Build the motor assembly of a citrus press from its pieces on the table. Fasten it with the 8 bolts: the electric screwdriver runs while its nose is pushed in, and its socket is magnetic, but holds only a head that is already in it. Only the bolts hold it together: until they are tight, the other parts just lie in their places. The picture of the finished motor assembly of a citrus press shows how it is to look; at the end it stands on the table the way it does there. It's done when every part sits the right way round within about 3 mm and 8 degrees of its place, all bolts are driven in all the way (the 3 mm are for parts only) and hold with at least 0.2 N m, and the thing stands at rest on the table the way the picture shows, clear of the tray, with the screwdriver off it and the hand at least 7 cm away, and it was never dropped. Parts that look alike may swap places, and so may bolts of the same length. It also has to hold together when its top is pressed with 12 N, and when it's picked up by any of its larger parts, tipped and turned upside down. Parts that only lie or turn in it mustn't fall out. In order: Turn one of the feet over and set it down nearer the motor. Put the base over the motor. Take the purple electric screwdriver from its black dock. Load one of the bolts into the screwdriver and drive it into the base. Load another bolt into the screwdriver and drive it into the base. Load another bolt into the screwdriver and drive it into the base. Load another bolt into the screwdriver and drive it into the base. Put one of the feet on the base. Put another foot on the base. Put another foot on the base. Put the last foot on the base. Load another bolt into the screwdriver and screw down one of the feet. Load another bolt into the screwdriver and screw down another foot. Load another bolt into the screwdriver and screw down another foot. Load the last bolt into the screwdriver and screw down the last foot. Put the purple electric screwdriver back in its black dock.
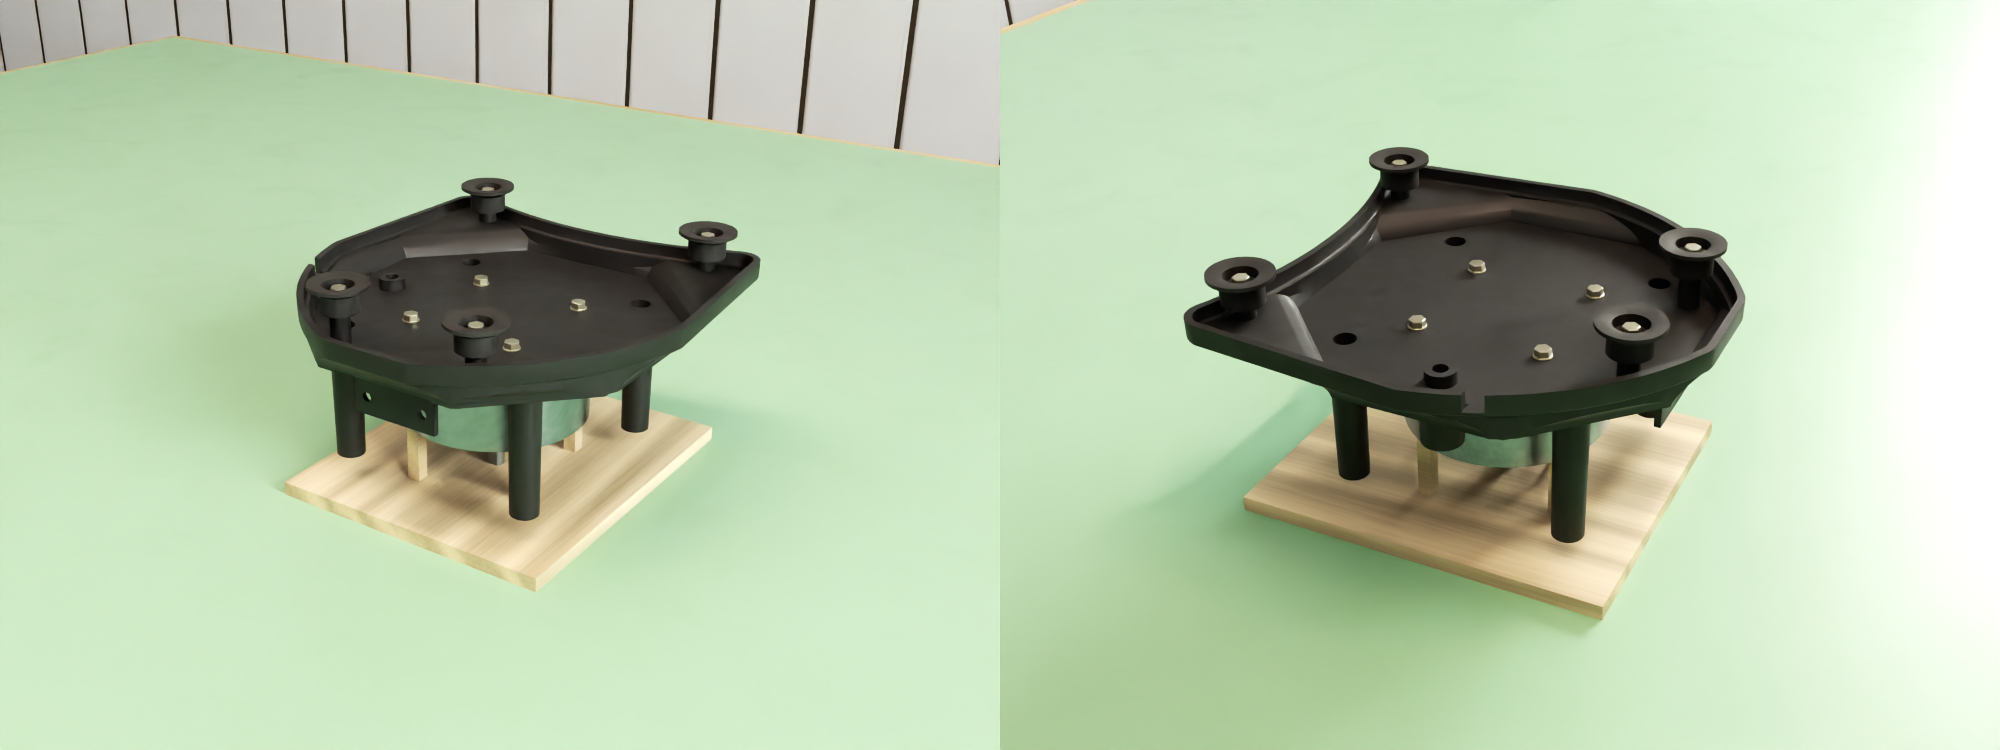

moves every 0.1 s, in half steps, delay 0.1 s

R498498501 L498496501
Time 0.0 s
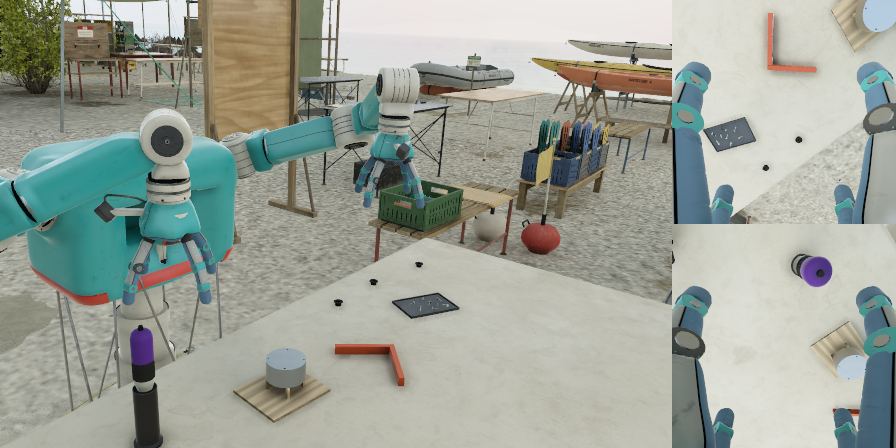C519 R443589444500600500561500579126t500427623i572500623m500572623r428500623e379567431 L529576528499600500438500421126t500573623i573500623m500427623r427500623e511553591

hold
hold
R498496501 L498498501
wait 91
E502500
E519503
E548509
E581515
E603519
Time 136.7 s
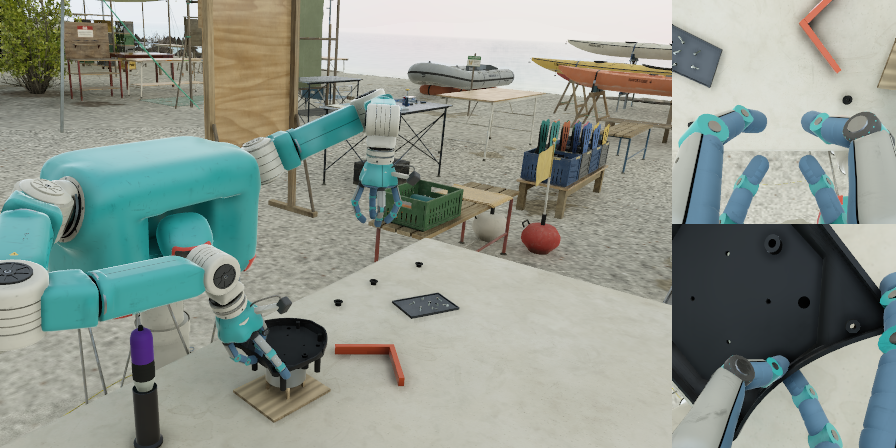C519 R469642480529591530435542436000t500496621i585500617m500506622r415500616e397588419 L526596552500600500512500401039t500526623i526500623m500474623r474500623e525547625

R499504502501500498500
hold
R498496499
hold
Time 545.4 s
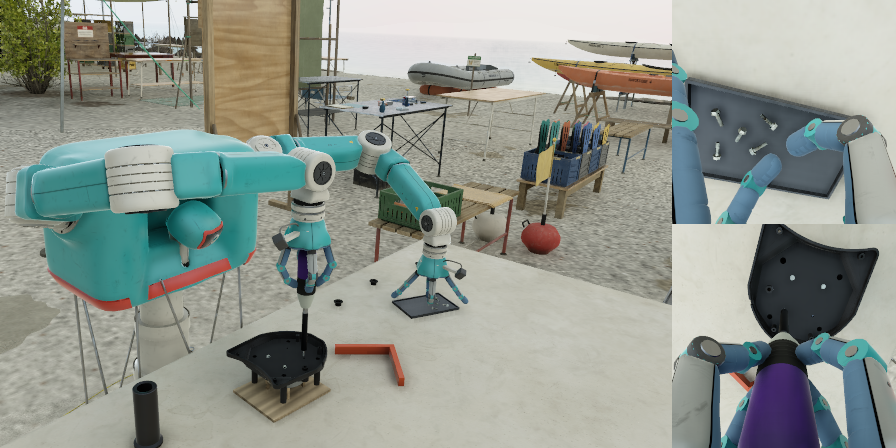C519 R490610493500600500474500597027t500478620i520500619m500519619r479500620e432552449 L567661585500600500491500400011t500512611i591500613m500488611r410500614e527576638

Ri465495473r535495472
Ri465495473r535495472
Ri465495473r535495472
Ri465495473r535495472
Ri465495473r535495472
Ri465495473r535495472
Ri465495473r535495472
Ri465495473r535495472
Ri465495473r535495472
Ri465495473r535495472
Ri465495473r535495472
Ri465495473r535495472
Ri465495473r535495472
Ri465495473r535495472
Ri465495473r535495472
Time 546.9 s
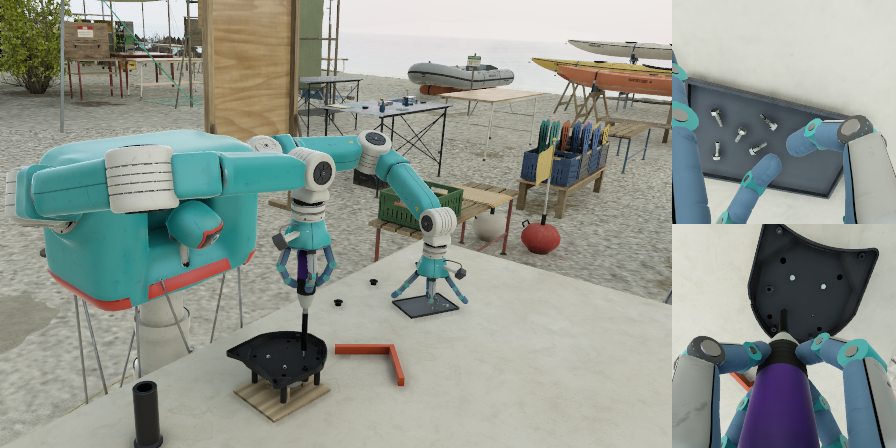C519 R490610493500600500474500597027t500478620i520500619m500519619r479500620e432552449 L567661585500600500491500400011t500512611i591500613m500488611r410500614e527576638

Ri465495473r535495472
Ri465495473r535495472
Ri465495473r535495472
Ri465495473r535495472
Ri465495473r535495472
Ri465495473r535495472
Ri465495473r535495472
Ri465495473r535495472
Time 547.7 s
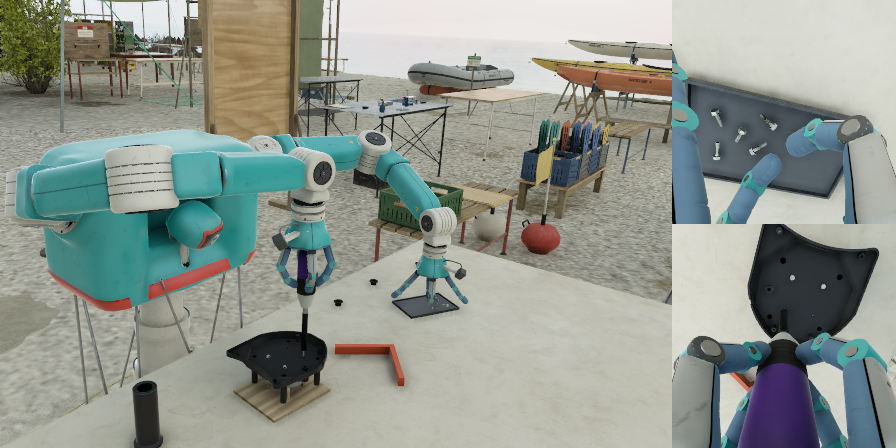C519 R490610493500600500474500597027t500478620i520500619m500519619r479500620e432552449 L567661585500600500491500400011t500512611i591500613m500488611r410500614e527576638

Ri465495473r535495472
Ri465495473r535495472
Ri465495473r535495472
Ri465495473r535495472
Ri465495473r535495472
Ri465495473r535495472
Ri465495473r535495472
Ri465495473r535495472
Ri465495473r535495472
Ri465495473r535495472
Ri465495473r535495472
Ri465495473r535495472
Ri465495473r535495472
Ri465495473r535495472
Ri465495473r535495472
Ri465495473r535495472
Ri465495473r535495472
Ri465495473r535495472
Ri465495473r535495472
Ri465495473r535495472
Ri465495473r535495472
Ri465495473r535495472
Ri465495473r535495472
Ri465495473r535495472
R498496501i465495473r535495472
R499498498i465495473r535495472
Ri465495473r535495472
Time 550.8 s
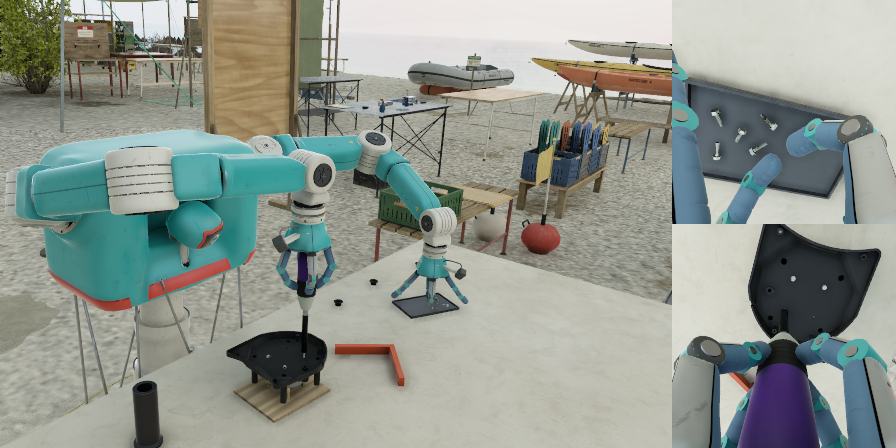C519 R490611492500600500474500597027t500478620i520500619m500519619r479500620e432553449 L567661585500600500491500400011t500512611i591500613m500488611r410500614e527576638

R499498503i465495473r535495472
R499500503i465495473r535495472
R498502501500502500500i465495473r535495472
Ri465495473r535495472
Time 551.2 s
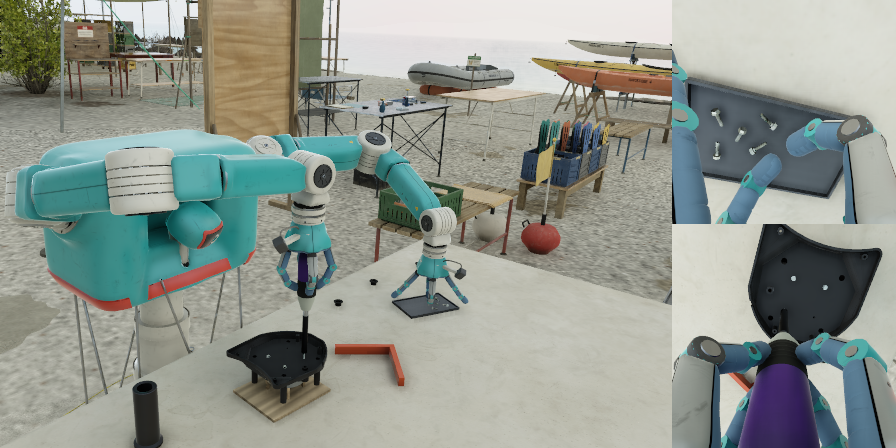C519 R491611493501600500474500597027t500478620i520500619m500519619r479500619e432553449 L567661585500600500491500400011t500512611i591500613m500488611r410500614e527576638

R498500501500500500500i465495473r535495472
R498500501i465495473r535495472
Ri465495473r535495472
Ri465495473r535495472
Ri465495473r535495472
Ri465495473r535495472
Ri465495473r535495472
Ri465495473r535495472
Ri465495473r535495472
Ri465495473r535495472
Ri465495473r535495472
Ri465495473r535495472
Ri465495473r535495472
Ri465495473r535495472
Ri465495473r535495472
Ri465495473r535495472
Ri465495473r535495472
Ri465495473r535495472
Ri465495473r535495472
Ri465495473r535495472
Ri465495473r535495472
Ri465495473r535495472
Ri465495473r535495472
Ri465495473r535495472
Ri465495473r535495472
Ri465495473r535495472
Ri465495473r535495472
Ri465495473r535495472
Ri465495473r535495472
Ri465495473r535495472
Ri465495473r535495472
Ri465495473r535495472
Ri465495473r535495472
Ri465495473r535495472
Ri465495473r535495472
Ri465495473r535495472
Ri465495473r535495472
Ri465495473r535495472
Ri465495473r535495472
Ri465495473r535495472
Ri465495473r535495472
Ri465495473r535495472
Ri465495473r535495472
Ri465495473r535495472
Ri465495473r535495472
Ri465495473r535495472
Ri465495473r535495472
Ri465495473r535495472
Ri465495473r535495472
Ri465495473r535495472
Ri465495473r535495472
Ri465495473r535495472
Ri465495473r535495472
Ri465495473r535495472
Ri465495473r535495472
Ri465495473r535495472
Ri465495473r535495472
Ri465495473r535495472
Ri465495473r535495472
Ri465495473r535495472
Ri465495473r535495472
Ri465495473r535495472
Ri465495473r535495472
R498498501i465495473r535495472
R498492501i465495473r535495472
Ri465495473r535495472
R501492502i465495473r535495472
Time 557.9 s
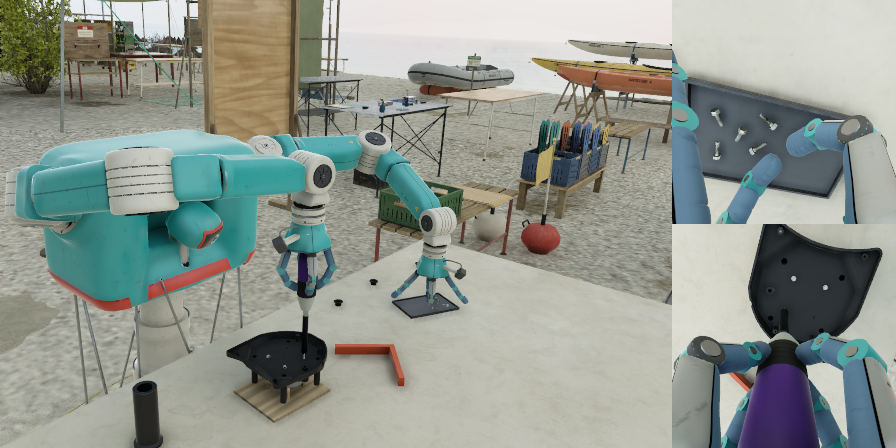C519 R491611492500600500474500597027t500478620i520500619m500519619r479500619e432553449 L567661585499600500491500400011t500512611i591500613m500488611r410500614e527577638

Ri465495473r535495472
R499494503i465495473r535495472
R498498501i465495473r535495472
R498500501i465495473r535495472
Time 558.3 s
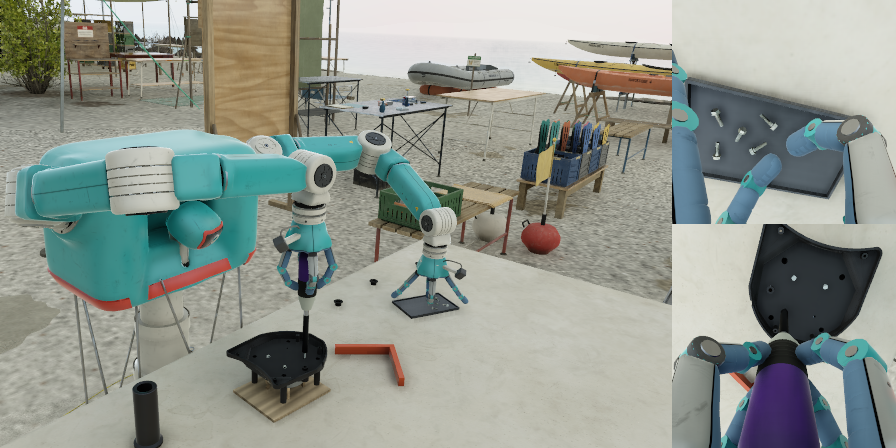C519 R491611493501600500474500597027t500478620i520500619m500519619r479500619e432553449 L567661585500600500491500400011t500512611i591500613m500488611r410500614e527576638

Ri465495473r535495472
R496500501i465495473r535495472
R496502501i465495473r535495472
Ri465495473r535495473
Ri465495473r535495473
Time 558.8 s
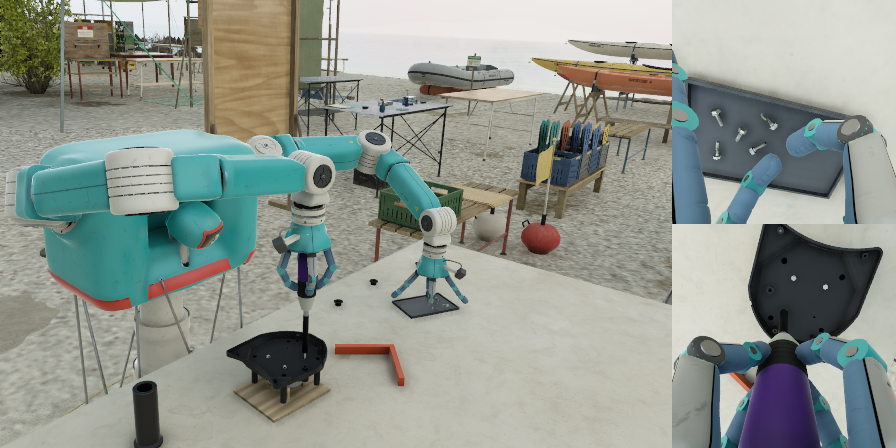C519 R491611493501600500474500597027t500478620i520500619m500519619r479500619e432553449 L567661585500600500491500400011t500512611i591500613m500488611r410500614e527576638

Ri465495473r535495473
Ri465495473r535495473
Ri465495473r535495473
Ri465495473r535495473
Ri465495473r535495473
Ri465495473r535495473
Ri465495473r535495473
Ri465495473r535495473
Ri465495473r535495473
Ri465495473r535495473
Ri465495473r535495473
Ri465495473r535495473
Ri465495473r535495473
Ri465495473r535495473
Ri465495473r535495473
Ri465495473r535495473
Ri465495473r535495473
Ri465495473r535495473
Ri465495473r535495473
Ri465495473r535495473
Ri465495473r535495473
Ri465495473r535495473
Rt500525484i465495473r535495473
Ri465495473r535495473
Ri465495473r535495473
Ri465495473r535495473
Ri465495473r535495473
Ri465495473r535495473
Ri465495473r535495473
Ri465495473r535495473
Ri465495473r535495473
Ri465495473r535495473
Ri465495473r535495473
Ri465495473r535495473
Ri465495473r535495473
Ri465495473r535495473
Ri465495473r535495473
Ri465495473r535495473
Ri465495473r535495473
Ri465495473r535495473
Ri465495473r535495473
Ri465495473r535495473
Ri465495473r535495473
Ri465495473r535495473
Ri465495473r535495473
Ri465495473r535495473
Ri465495473r535495473
Ri465495473r535495473
Ri465495473r535495473
Ri465495473r535495473
Ri465495473r535495473
Ri465495473r535495473
Ri465495473r535495473
Ri465495473r535495473
Ri465495473r535495473
Ri465495473r535495473
Ri465495473r535495473
Ri465495473r535495473
Ri465495473r535495473
Ri465495473r535495473
Ri465495473r535495473
Ri465495473r535495473
R500498500i465495473r535495473
R500494500i465495473r535495473
R498492501i465495473r535495473
R496492499i465495473r535495473
R494492500i465495472r535495473
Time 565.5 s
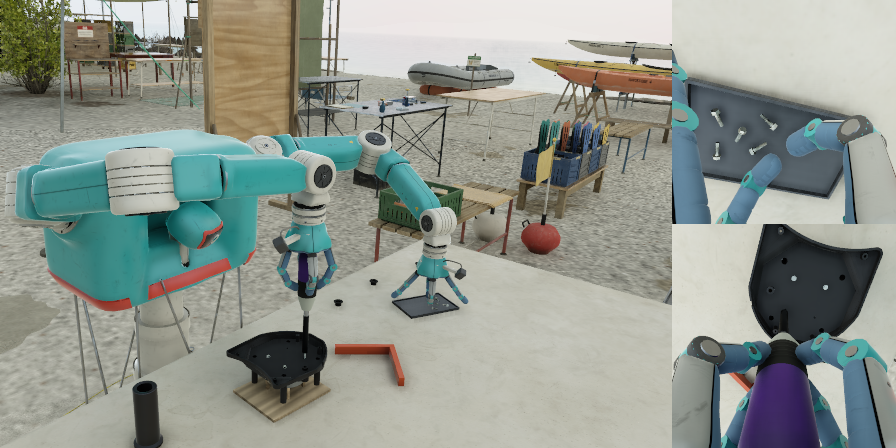C519 R491611492500600500474500597027t500478620i520500619m500519619r479500619e432553449 L567661585499600500491500400011t500512611i591500613m500488611r410500614e527577638

R496494501i465495473m500470479r535495473
R499498503i465495473r535495473
R499500503i465495473r535495473
R498500501i465495473r535495473
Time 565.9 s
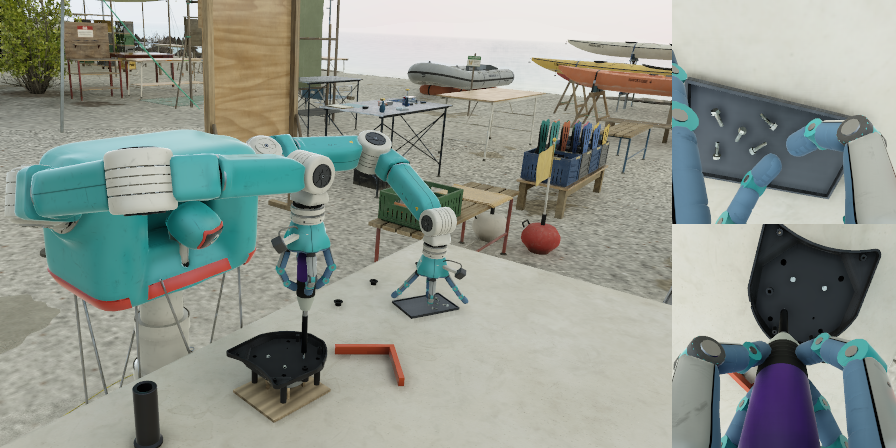C519 R490611492501600500474500597027t500478620i520500619m500519619r479500619e432553449 L567661585500600500491500400011t500512611i591500613m500488611r410500614e527576638

R498502501i465495473r535495473
Ri465495473r535495473
R498502501i465495473r535495473
Ri465495473r535495473
Ri465495473r535495473
Ri465495473r535495473
Ri465495473r535495473
Ri465495473r535495473
Ri465495473r535495473
Ri465495473r535495473
Ri465495473r535495473
Ri465495473r535495473
Ri465495473r535495473
Ri465495473r535495473
Ri465495473r535495473
Ri465495473r535495473
Ri465495473r535495473
Ri465495473r535495473
Ri465495473r535495473
Ri465495473r535495473
Ri465495473r535495473
Ri465495473r535495473
Ri465495473r535495473
Ri465495473r535495473
Ri465495473r535495473
Ri465495473r535495473
Ri465495473r535495473
Ri465495473r535495473
Ri465495473r535495474
Ri465495473r535495474
Ri465495473r535495473
Ri465495473r535495473
Ri465495473r535495474
Ri465495473r535495474
Ri465495473r535495474
Ri465495473r535495474
Ri465495473r535495474
Ri465495473r535495474
Ri465495473r535495474
Ri465495473r535495474
Ri465495473r535495474
Ri465495473r535495474
Ri465495473r535495474
Ri465495473r535495474
Ri465495473r535495474
Ri465495473r535495474
Ri465495473r535495474
Ri465495473r535495474
Ri465495473r535495474
Ri465495473r535495474
Ri465495473r535495474
Ri465495473r535495474
Ri465495473r535495474
Ri465495473r535495474
Ri465495473r535495474
Ri465495473r535495474
Ri465495473r535495474
Ri465495473r535495474
Ri465495473r535495474
Ri465495473r535495474
Ri465495473r535495474
Ri465495473r535495474
R498498501i465495473r535495474
R496494501i465495473r535495474
R496492501i465495473r535495474
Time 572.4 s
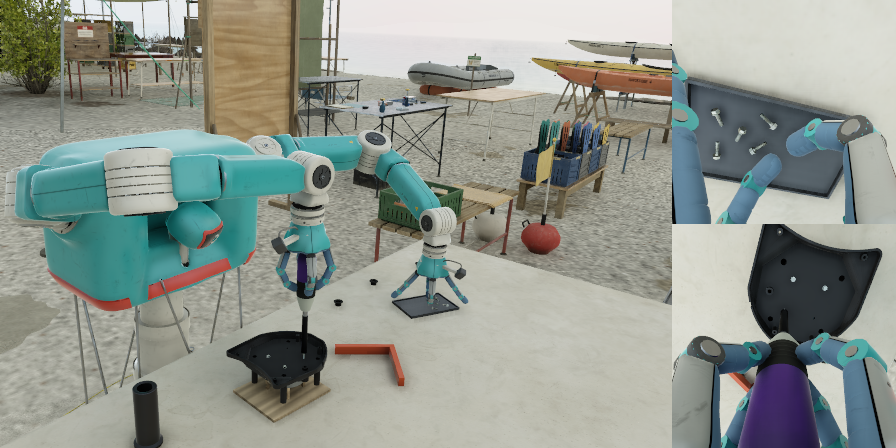C519 R490611492501600500474500597027t500478620i520500619m500519619r479500619e432553449 L567661585500600500491500400011t500512611i591500613m500488611r410500614e527577638

R499492503i465495473r535495474
R501492502i465495473r535495474
R501494502i465495473r535495474
R499496503i465495473r535495474
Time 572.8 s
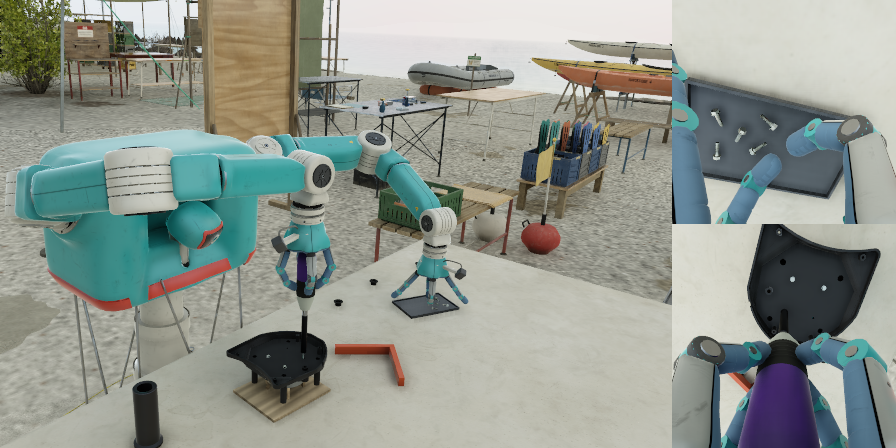C519 R490611493501600500474500597027t500478620i520500619m500519619r479500620e432553449 L567661585500600500491500400011t500512611i591500613m500488611r410500614e527576638

R499498503i465495473r535495474
R498498501i465495473r535495474
R498500501i465495473r535495474
Ri465495473r535495474
Ri465495473r535495474
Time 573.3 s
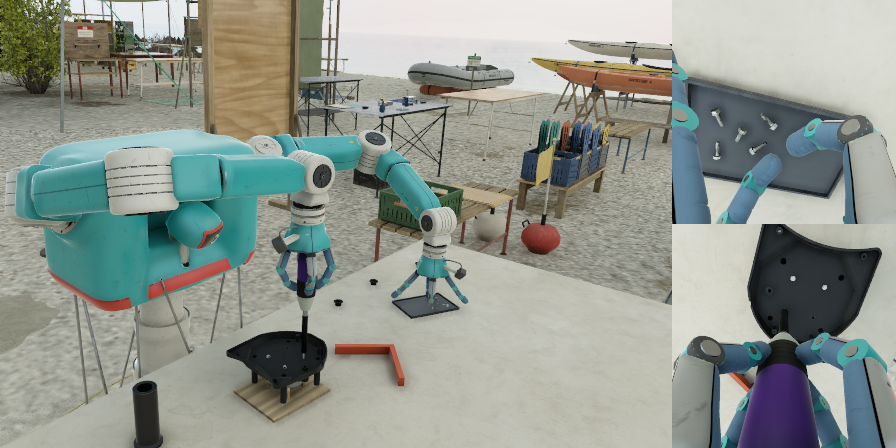C519 R490611493501600500474500597027t500478620i520500619m500519619r479500619e432553449 L567661585500600500491500400011t500512611i591500613m500488611r410500614e527576638

Ri465495473r535495474
Ri465495473r535495474
Ri465495473r535495474
Ri465495473r535495474
Ri465495473r535495474
Ri465495473r535495474
Ri465495473r535495474
Ri465495473r535495474
Ri465495473r535495474
Ri465495473r535495474
Ri465495473r535495474
Ri465495473r535495474
Ri465495473r535495474
Ri465495473r535495474
Ri465495473r535495474
Ri465495473r535495474
Ri465495473r535495474
Ri465495473r535495474
Ri465495473r535495474
Ri465495473r535495474
Ri465495473r535495474
Ri465495473r535495474
Ri465495473r535495474
Ri465495473r535495474
Ri465495473r535495474
Ri465495473r535495474
Ri465495473r535495474
Ri465495473r535495474
Ri465495473r535495474
Ri465495473r535495474
Ri465495473r535495474
Ri465495473r535495474
Ri465495473r535495474
Ri465495473r535495473
Ri465495473r535495473
Ri465495473r535495474
Ri465495473r535495474
Ri465495473r535495474
Ri465495473r535495473
Rt500525485i465495473r535495473
Ri465495473r535495474
Ri465495473r535495474
Ri465495473r535495473
Ri465495473r535495473
Ri465495473r535495473
Ri465495473r535495473
Ri465495473r535495473
Ri465495473r535495473
Ri465495473r535495473
Ri465495473r535495473
Ri465495473r535495473
Ri465495473r535495473
Ri465495473r535495473
Ri465495473r535495473
Ri465495473r535495473
Ri465495473r535495473
Ri465495473r535495473
Ri465495473r535495473
R498498501i465495473r535495473
R500492500i465495473r535495473
Ri465495473r535495473
R499492503i465495473r535495473
Ri465495473r535495473
R497496503i465495473r535495473
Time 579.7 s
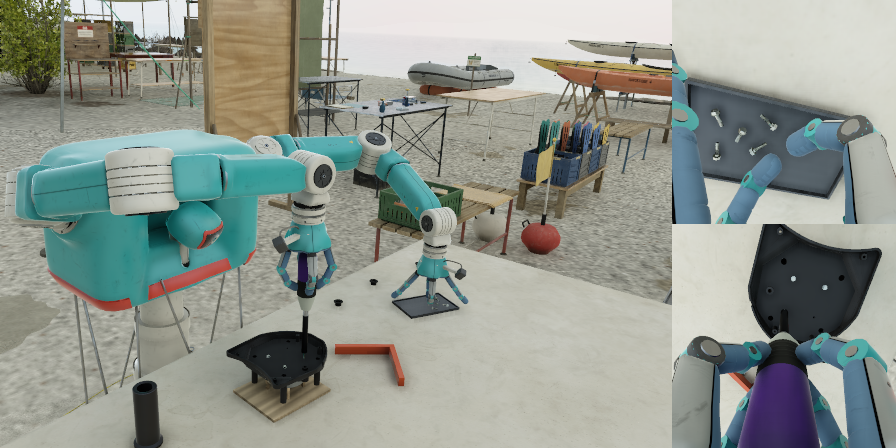C519 R490611493500600500474500597027t500478620i520500619m500519619r479500620e432553449 L567661585499600500491500400011t500512611i591500613m500488611r410500614e527576638

Ri465495473r535495473
R498498501i465495473r535495473
R498500501i465495473r535495473
Ri465495473r535495473
R498502501i465495473r535495473
Ri465495473r535495473
Ri465495473r535495473
Ri465495473r535495473
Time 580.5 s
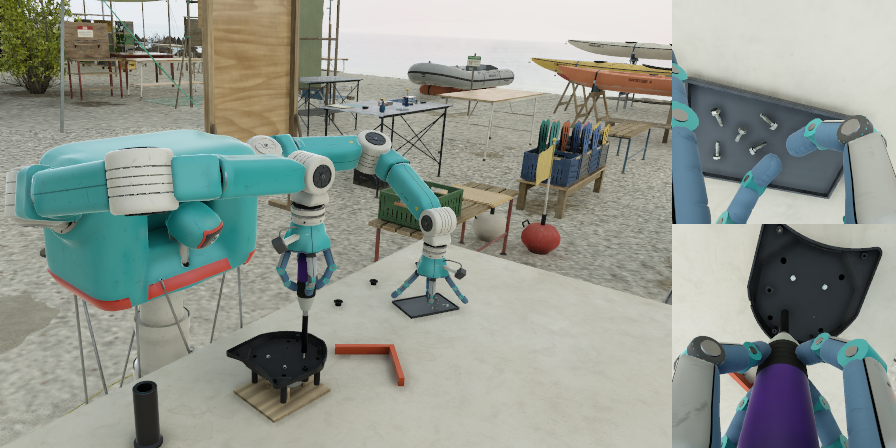C519 R490611493501600500474500597027t500478620i520500619m500519619r479500619e432553449 L567661585500600500491500400011t500512611i591500613m500488611r410500614e527576638

Ri465495473r535495473
Ri465495473r535495473
Ri465495473r535495473
Ri465495473r535495473
Ri465495473r535495473
Ri465495473r535495473
Ri465495473r535495473
Ri465495473r535495473
Ri465495473r535495473
Ri465495473r535495473
Ri465495473r535495473
Ri465495473r535495473
Ri465495473r535495473
Ri465495473r535495473
Ri465495473r535495473
Ri465495473r535495473
Ri465495473r535495473
Ri465495473r535495473
Ri465495473r535495473
Rt500525484i465495473r535495473
Ri465495473r535495473
Ri465495473r535495473
Ri465495473r535495473
Ri465495473r535495473
Ri465495473r535495473
Ri465495473r535495473
Ri465495473r535495473
Ri465495473r535495473
Ri465495473r535495473
Ri465495473r535495473
Ri465495473r535495473
Ri465495473r535495473
Ri465495473r535495473
Ri465495473r535495473
Ri465495473r535495473
Ri465495473r535495473
Ri465495473r535495473
Ri465495473r535495473
Ri465495473r535495473
Ri465495473r535495473
Ri465495473r535495473
Ri465495473r535495473
Ri465495473r535495473
Ri465495473r535495473
Ri465495473r535495473
Ri465495473r535495473
Ri465495473r535495473
Ri465495473r535495473
Ri465495473r535495473
Ri465495473r535495473
Ri465495473r535495473
Ri465495473r535495473
Ri465495473r535495473
Ri465495473r535495473
Ri465495473r535495473
Ri465495473r535495473
Ri465495473r535495473
R498498501i465495473r535495473
R498492501i465495473r535495473
R498490501i465495473r535495473
R499492498i465495473r535495473
Ri465495473r535495473
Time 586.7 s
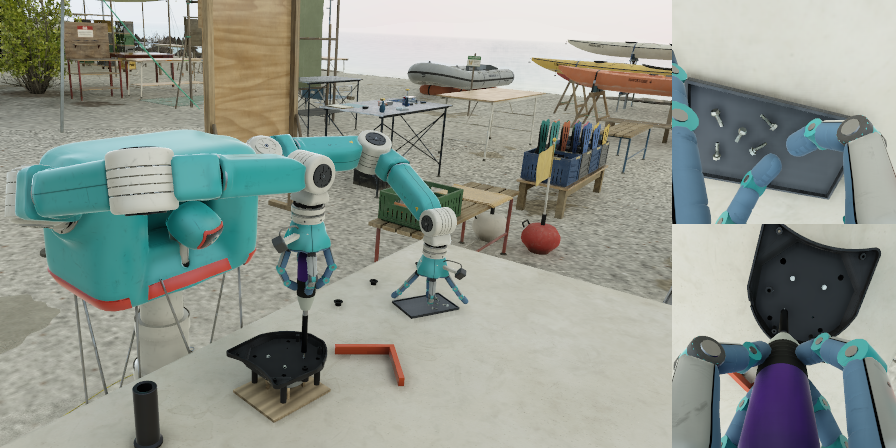C519 R490611493500600500474500597027t500478620i520500619m500519619r479500620e432553449 L567661585499600500491500400011t500512611i591500613m500488611r410500614e527577638

R498496501i465495473r535495473
R498498501i465495473r535495473
R498500501i465495473r535495473
R498500501i465495473r535495473
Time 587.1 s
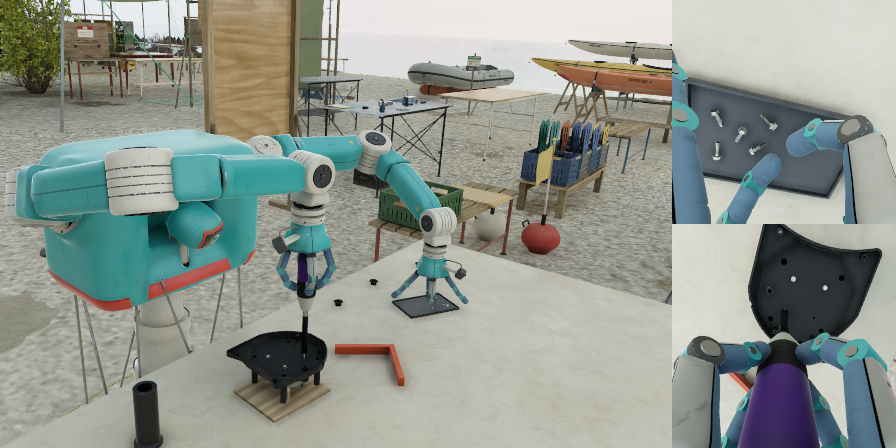C519 R490611492501600500474500597027t500478620i520500619m500519619r479500619e432553449 L567661585500600500491500400011t500512611i591500613m500488611r410500614e527576638

R498502501i465495473r535495473
Ri465495473r535495473
Ri465495473r535495473
Ri465495473r535495473
Ri465495473r535495473
Ri465495473r535495473
Ri465495473r535495473
Ri465495473r535495473
Ri465495473r535495473
Ri465495473r535495473
Ri465495473r535495473
Ri465495473r535495473
Ri465495473r535495473
Ri465495473r535495473
Ri465495473r535495473
Ri465495473r535495473
Ri465495473r535495473
Ri465495473r535495473
Ri465495473r535495473
Ri465495473r535495473
Ri465495473r535495473
Ri465495473r535495473
Ri465495473r535495473
Ri465495473r535495473
Ri465495473r535495473
Ri465495473r535495473
Ri465495473r535495473
Ri465495473r535495473
Ri465495473r535495473
Ri465495473r535495473
Ri465495473r535495473
Ri465495473r535495473
Ri465495473r535495473
Ri465495473r535495473
Ri465495473r535495473
Ri465495473r535495473
Ri465495473r535495473
Ri465495473r535495473
Ri465495473r535495473
Ri465495473r535495473
Ri465495473r535495473
Ri465495473r535495473
Ri465495473r535495473
Ri465495473r535495473
Ri465495473r535495473
Ri465495473r535495473
Ri465495473r535495473
Ri465495473r535495473
Ri465495473r535495473
Ri465495473r535495473
Ri465495473r535495473
Ri465496473r535495473
Ri465496473r535495473
Ri465496473r535495473
Ri465496473r535495473
Ri465496473r535495473
Ri465496473r535495473
Ri465496473r535495473
Ri465496473r535495473
Ri465496473r535495473
Ri465496473r535495473
Ri465496473r535495473
R498498501i465496473r535495473
R498494501i465496473r535495473
R499492503i465496473r535495473
Ri465496473r535495473
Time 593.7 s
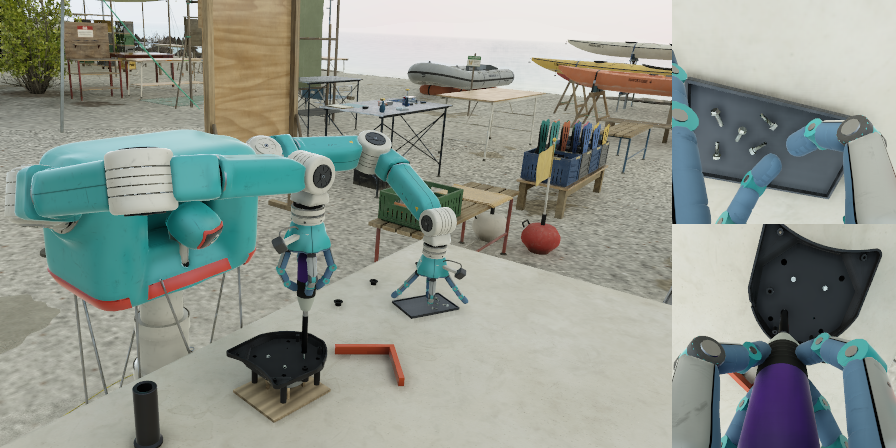C519 R490611492500600500474500597027t500478620i520500619m500519619r479500620e432553449 L567661585499600500491500400011t500512611i591500613m500488611r410500614e527577638

R499494504i465496473r535495473
R499496503i465496473r535495473
R498498501i465496473r535495473
R498500501i465496473r535495473
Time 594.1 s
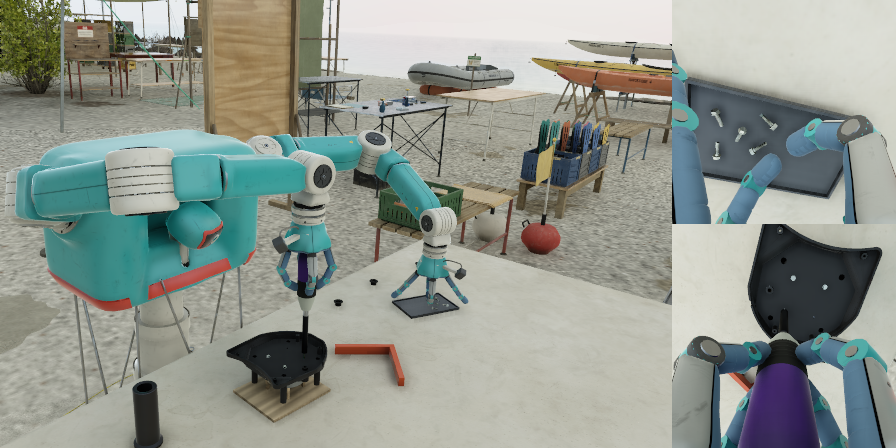C519 R490612493501600500474500597027t500478620i520500619m500519619r479500620e432553449 L567661585500600500491500400011t500512611i591500613m500488611r410500614e527576638

Ri465496473r535495473
R499498503i465496473r535495473
Ri465496473r535495473
Ri465496473r535495473
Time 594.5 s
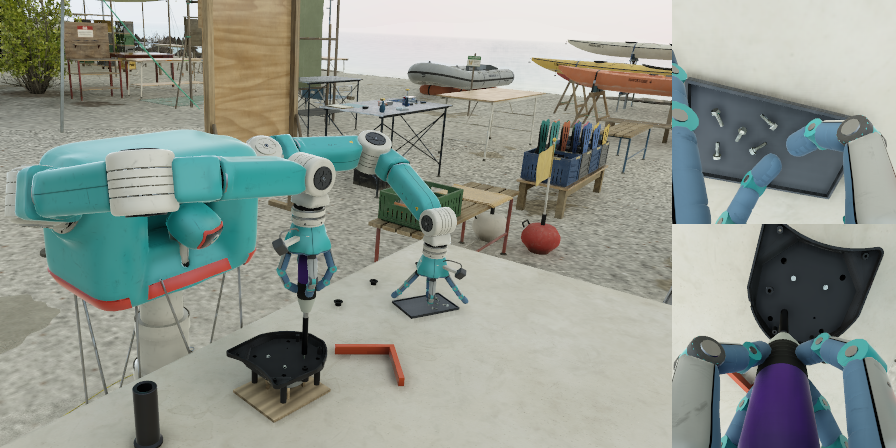C519 R491612493501600500474500597027t500478620i520500619m500519619r479500620e433554449 L567661585500600500491500400011t500512611i591500613m500488611r410500614e527576638

Ri465496473r535495474
Ri465496473r535495473
Ri465496473r535495473
Ri465496473r535495473
Ri465496473r535495474
Ri465496473r535495474
Ri465496473r535495473
R498498501i465496473r535495473
R498502501i465496473r535495473
R498504501i465496473r535495473
R498504501i465496473r535495474
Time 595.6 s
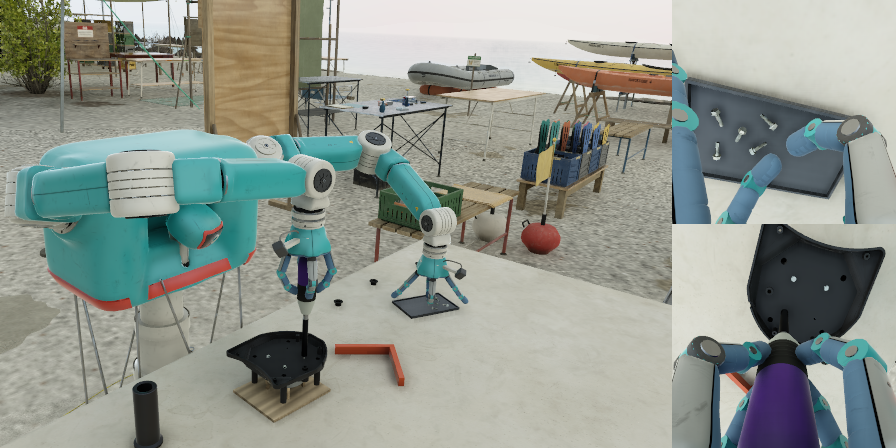C519 R491613493501600500474500597027t500478620i520500619m500519619r479500619e433554449 L567661585500600500491500400011t500512611i591500613m500488611r410500614e527576638

R498508501i465496473r535495473
Ri465496473r535495473
Ri465496473r535495473
Ri465496473r535495473
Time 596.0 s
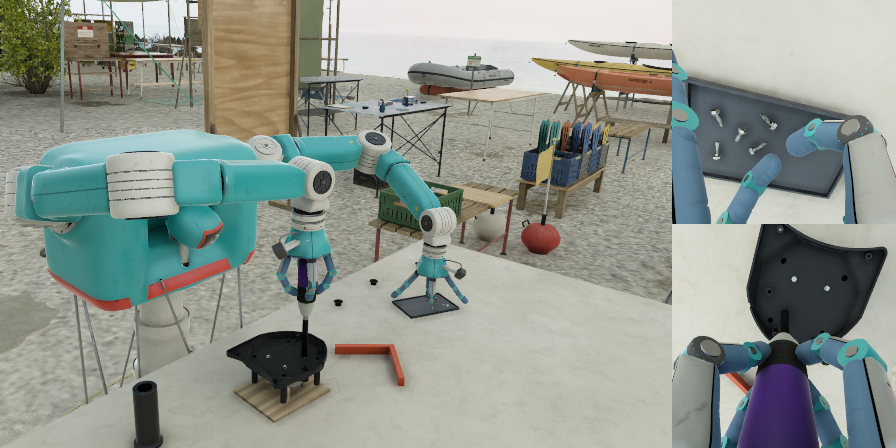C519 R491614493501600500474500597027t500478620i520500619m500519619r479500619e433554449 L567661585500600500491500400011t500512611i591500613m500488611r410500614e527576638

Ri465496473r535495473
Ri465496473r535495473
R498504501i465496473r535495473
Ri465496473r535495473
